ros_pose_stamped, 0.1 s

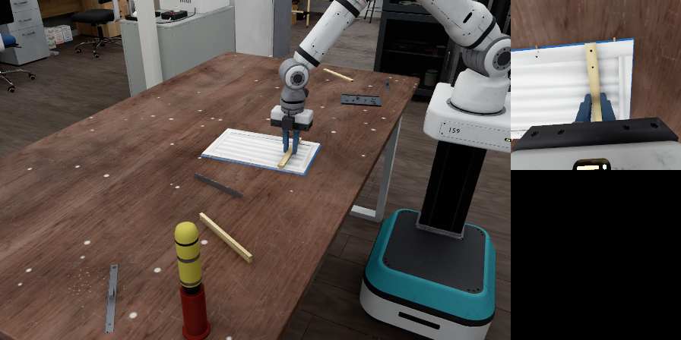R 409 -460 23, 0 0 -100, -9 100 0, 16. Base. Camera 1450 -61 603, -77 -38 -51, -44 90 0
pose: {position: {x: 0.4091, y: -0.4601, z: 0.0235}, orientation: {x: -0.046, y: 0.999, z: 0.000, w: 0.000}}
gripper: {position: 0.0155}
base: {forward: 0.0000, left: 0.0000, turn_left: 0.000}

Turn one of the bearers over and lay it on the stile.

pose: {position: {x: 0.4100, y: -0.4597, z: 0.0203}, orientation: {x: -0.047, y: 0.999, z: 0.000, w: 0.002}}
gripper: {position: 0.0000}
